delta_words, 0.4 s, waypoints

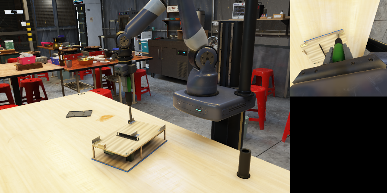R -89 319 1201, 4 100 8, 54 -9 83, 30. Base. Camera 1332, -1 29 96, 100 3 0

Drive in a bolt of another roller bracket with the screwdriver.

R left 19 down 3 near 25 tipaway 6 tipright 4 close 30 B500500500
